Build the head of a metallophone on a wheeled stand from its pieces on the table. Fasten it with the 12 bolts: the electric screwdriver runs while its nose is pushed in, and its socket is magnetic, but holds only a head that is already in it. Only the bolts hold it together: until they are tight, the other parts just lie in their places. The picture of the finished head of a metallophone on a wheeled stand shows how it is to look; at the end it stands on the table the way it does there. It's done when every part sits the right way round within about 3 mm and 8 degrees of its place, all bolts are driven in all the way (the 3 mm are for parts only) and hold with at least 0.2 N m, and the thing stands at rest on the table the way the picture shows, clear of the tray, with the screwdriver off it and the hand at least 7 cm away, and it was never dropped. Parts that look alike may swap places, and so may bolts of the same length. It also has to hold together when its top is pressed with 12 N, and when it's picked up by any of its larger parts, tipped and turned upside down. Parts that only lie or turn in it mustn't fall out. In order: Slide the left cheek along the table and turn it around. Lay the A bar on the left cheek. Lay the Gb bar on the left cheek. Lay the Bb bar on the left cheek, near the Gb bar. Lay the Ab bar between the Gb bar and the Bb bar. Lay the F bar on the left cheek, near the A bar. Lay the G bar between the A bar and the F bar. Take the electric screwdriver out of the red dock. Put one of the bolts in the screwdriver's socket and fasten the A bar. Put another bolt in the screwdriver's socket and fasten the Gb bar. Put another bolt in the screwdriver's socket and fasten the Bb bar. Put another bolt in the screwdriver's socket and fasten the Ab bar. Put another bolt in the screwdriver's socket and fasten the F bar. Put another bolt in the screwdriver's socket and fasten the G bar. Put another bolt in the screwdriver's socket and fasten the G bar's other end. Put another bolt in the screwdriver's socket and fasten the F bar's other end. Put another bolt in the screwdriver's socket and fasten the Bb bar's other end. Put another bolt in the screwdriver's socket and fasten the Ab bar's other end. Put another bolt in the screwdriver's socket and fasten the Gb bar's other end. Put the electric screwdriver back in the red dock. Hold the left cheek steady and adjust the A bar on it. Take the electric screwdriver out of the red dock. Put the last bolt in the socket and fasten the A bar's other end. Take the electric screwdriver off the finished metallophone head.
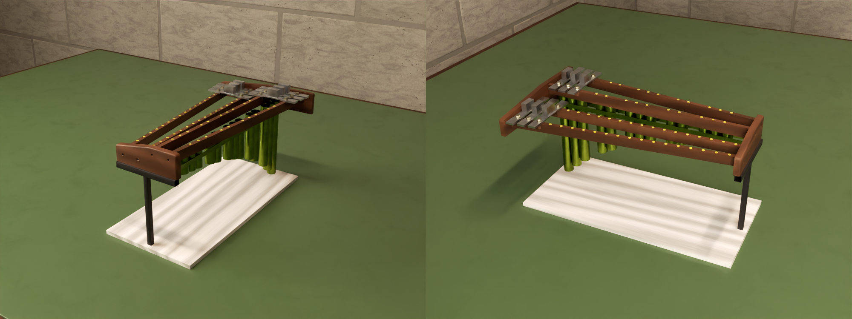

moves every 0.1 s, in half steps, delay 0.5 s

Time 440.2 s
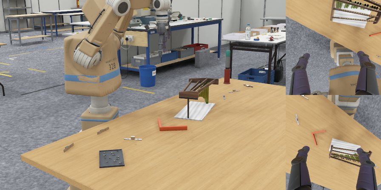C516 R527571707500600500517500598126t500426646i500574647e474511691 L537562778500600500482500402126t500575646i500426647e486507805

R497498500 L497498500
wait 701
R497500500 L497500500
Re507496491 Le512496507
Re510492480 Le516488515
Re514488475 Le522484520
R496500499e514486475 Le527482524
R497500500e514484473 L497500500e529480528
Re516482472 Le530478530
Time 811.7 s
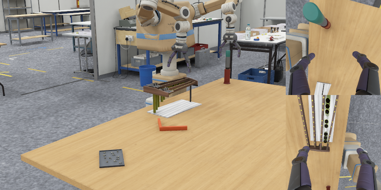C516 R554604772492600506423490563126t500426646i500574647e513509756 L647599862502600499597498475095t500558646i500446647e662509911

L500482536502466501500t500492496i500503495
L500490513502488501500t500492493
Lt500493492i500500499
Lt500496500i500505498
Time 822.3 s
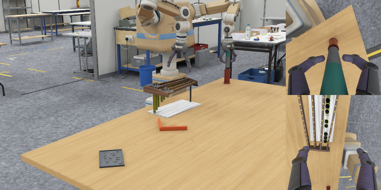C516 R554604772492600506423490563126t500426646i500574647e513509756 L650622881501600500591499542038t500528630i500473630e668522922

Lt500497500i500504500
Lt500497500i500499500
Lt500498499i500505498
Lt500493496i500513494
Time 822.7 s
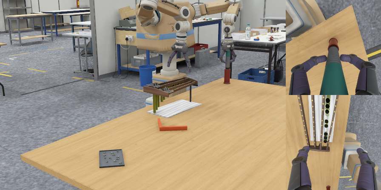C516 R554604772492600506423490563126t500426646i500574647e513509756 L650622881501600500591499542028t500523630i500479630e668522922

Lt500489494i500521489
Lt500489494i500520489
Lt500487494i500521489
hold
hold
hold
hold
hold
Li500521488
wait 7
L499482502
L499456502
L498426499t500487493
L497410500
L499402502
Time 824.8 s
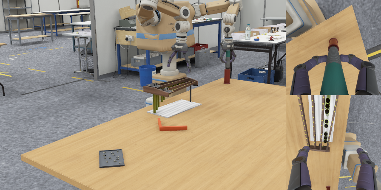C516 R554604772492600506423490563126t500426646i500574647e513509756 L650622881501600500591499542024t500521630i500481630e668522922

L498402503e480440522
L498400503
L498404503e472440519
L499406502e465434519
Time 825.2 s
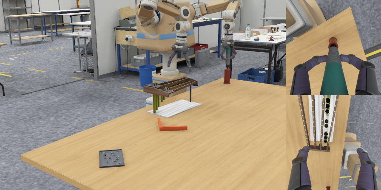C516 R554604772492600506423490563126t500426646i500574647e513509756 L650611881501600500591499542024t500521630i500481630e666514926

L500410500
L499422502e467452513
L499436502e467456510
L499460502
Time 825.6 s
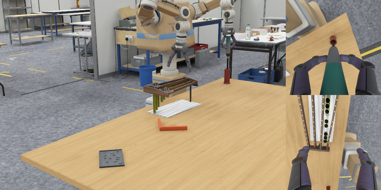C516 R554604772492600506423490563126t500426646i500574647e513509756 L650592882501600500591499542024t500521630i500481630e662502931

hold
L499494502
hold
hold
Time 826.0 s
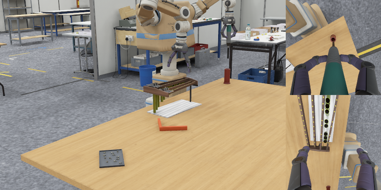C516 R554604772492600506423490563126t500426646i500574647e513509756 L650575882501600500591499542023t500521630i500481630e655491935

hold
hold
hold
hold
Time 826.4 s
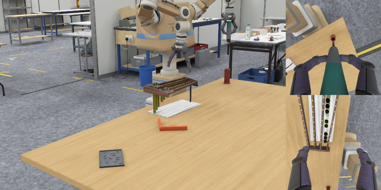C516 R554604772492600506423490563126t500426646i500574647e513509756 L650572882501600500591499542023t500521630i500481630e654490936

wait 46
B500499500
B500495500
B500490500
L496494499 B501485500
B501478500
B501473500
B501467501
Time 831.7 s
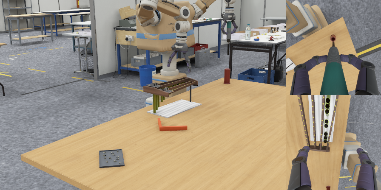C516 R554604772492600506423490563126t500426646i500574647e512509755 L650572881501600500591499542023t500521630i500481630e653490935

B501462501
B501456500
B501452500
B502448500
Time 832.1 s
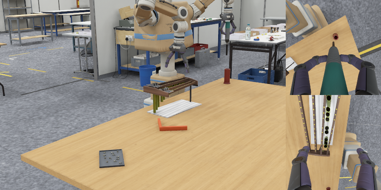C516 R548604765492600506423490563126t500426646i500574647e507509749 L645572875501600500591499542023t500521630i500481630e648490928

B502444500
B502440501
B502436501
B502434500
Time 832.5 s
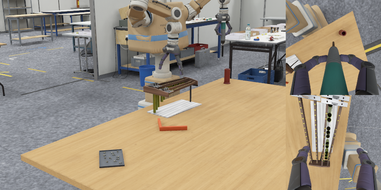C516 R537604751492600506423490563126t500426646i500574647e496509735 L633572861501600500590499543023t500521630i500481630e637490914

B502430500
B502427501
B502427501
B502425501
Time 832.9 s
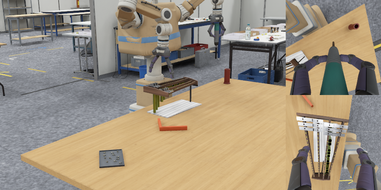C516 R522604731492600506423490563126t500426646i500574647e481509715 L618572841501600500590499543023t500521630i500481630e621490895

B502423500
B502424500
B502423501
B502425501
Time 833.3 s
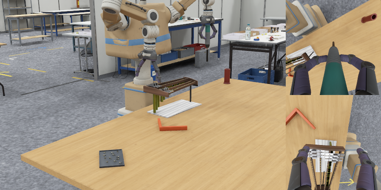C516 R501604704492600506423490563126t500426646i500574647e463509691 L597572815501600500590499543023t500521630i500481630e602490872

B502424501
B503425500
B502429500
B502428501
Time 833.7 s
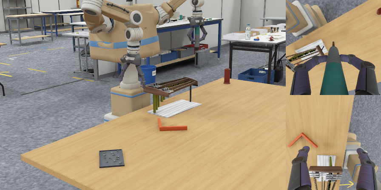C516 R484604682492600506423490563126t500426646i500574647e443509666 L579572792501600500590499543023t500521630i500481630e582490846

B502432501
B502437500
B502438500
B502443501
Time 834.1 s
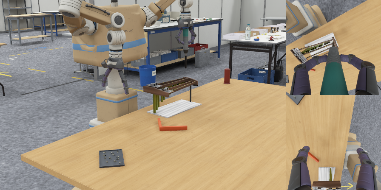C516 R465604657492600506423490563126t500426646i500574647e424509641 L560572768501600500590499543023t500521630i500481630e563490822

B502447501
B501452500
B501455500
B501461500
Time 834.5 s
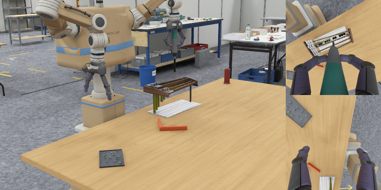C516 R446604633492600506423490563126t500426646i500574647e407509619 L541572743501600500590499543023t500521630i500481630e546490800

B501466500
B501471500
B501477501
B500483501
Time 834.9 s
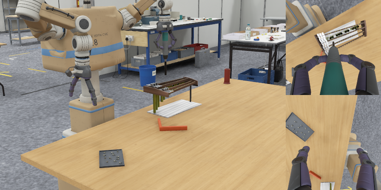C516 R435604619492600506422490562126t500426646i500574647e395509603 L530572730501600500590499543023t500521630i500481630e533490784

B500488500
hold
B500499507
B500500522
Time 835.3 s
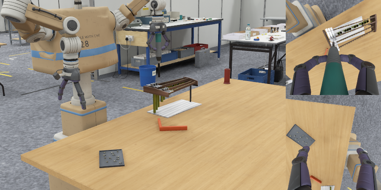C516 R428604609492600506422490562126t500426646i500574647e387509593 L522572720501600501590499543023t500521630i500481630e525490774

B500500539
B500500553
B500500560
B500500561
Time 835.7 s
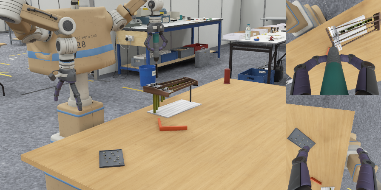C516 R426604606492600506422490562126t500426646i500574647e386509590 L520572718501600500590499544023t500521630i500481630e523490772

B500501552
B500501539
B500500519
hold
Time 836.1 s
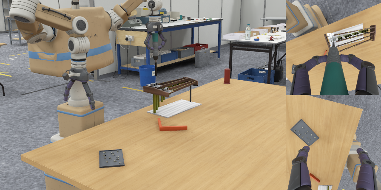C516 R444604609491600505413490548126t500426646i500574647e404509587 L519572735501600501581499558023t500521630i500481630e514490786

hold
hold
hold
hold
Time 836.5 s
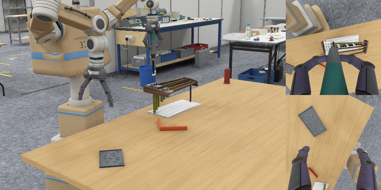C516 R454604613491600504409490540126t500426646i500574647e419509586 L517572745501600500576499565023t500521630i500481630e505490797

hold
hold
hold
hold
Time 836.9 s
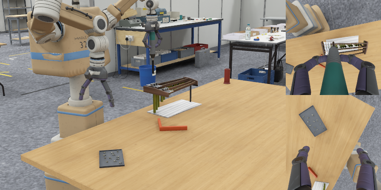C516 R454604612491600504409490540126t500426646i500574647e419509586 L516572744501600501576499565023t500521630i500481630e505490797

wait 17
R500500500500502500500t500504500i500495500
R510514490498514499500t500512500i500488500e509522495
R520530478497528498500i500488500
R531546463494540498500t500509499i500489499
R537556455494548498500t500506499i500489499
R540562452494552495500t500506500i500489500e522556494
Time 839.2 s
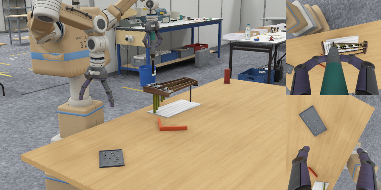C516 R454605612491600504410490542126t500428647i500571647e419509586 L516572744501600501576499565023t500521630i500481630e505490797

R540562452494554495500t500506500i500487500
R541564453494556495500t500507500i500487496
R543562455495556494500t500508500i500488492
R541558456495552494500t500508500i500486485
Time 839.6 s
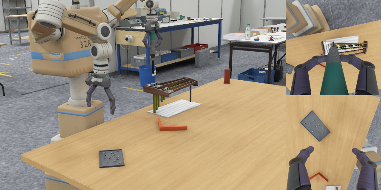C516 R462616604493600503426493567098t500441646i500555646e423517585 L517572744501600501576499565023t500521630i500481630e505489797

R539554459495550494500t500508499i500488488
R534546466496542495500t500508496i500489492
R525534471496532495500t500508492i500490497
R513518483498518496500t500509489i500489499
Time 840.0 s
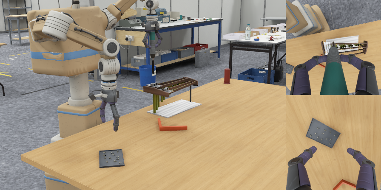C516 R471630594496600502458497591073t500449646i500539641e428528585 L517572744501600501576499565023t500521630i500481630e506489797

Rt500512488i500487500
R499498502498502499500t500510491i500489500
Rt500508495i500495500
Rt500506498i500496499
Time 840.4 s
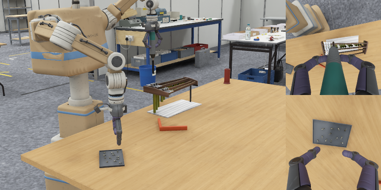C516 R477638587499600501483499599052t500459642i500527631e433536588 L517572744501600501576499565023t500521630i500481630e506489797

Rt500505500
R499496502t500510500
Rt500502500i500498499
Rt500504498i500493497
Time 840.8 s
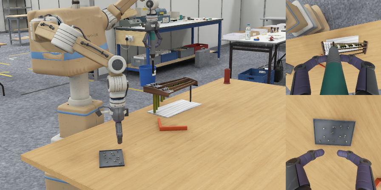C516 R478639587500600500486500599027t500471630i500515631e433537588 L516572744501600501576499565023t500521630i500481630e506489797

Rt500507496i500487493
Rt500512494i500483490
Rt500510496i500489493
Rt500501504i500511506
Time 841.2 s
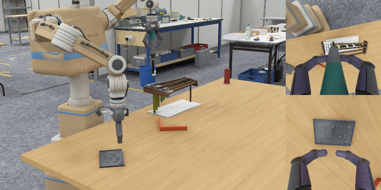C516 R478639587500600500486500599017t500479630i500512630e433537588 L517572744501600501576499565023t500521630i500481630e506489797

hold
hold
hold
hold
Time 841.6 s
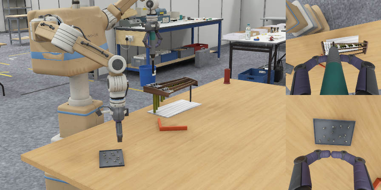C516 R478639587500600500486500599000t500487626i500501624e433537588 L517572744501600501576499565023t500521630i500481630e506489797

hold
hold
hold
hold
